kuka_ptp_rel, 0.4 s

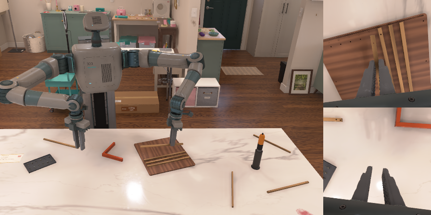R joints 89 39 -96 111 -93 84 -63, 565 -178 888, 0 0 -100, 71 70 0, 24. L joints 102 51 -124 102 -84 61 133, 594 335 832, 1 -8 -100, 100 -5 1, 8. Torso joints 679. Base. Camera 1899 -187 1775, -84 29 -45, 31 95 3

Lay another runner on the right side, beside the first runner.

R: PTP_REL {A1 0.03, A2 -0.09, A3 -0.08, A4 -0.05, A5 0.01, A6 0.17, A7 0.09}
L: PTP_REL {A1 -3.03, A2 -1.18, A3 -0.17, A4 -0.82, A5 -3.93, A6 -0.44, A7 5.60}
L: GRIP(0.5)
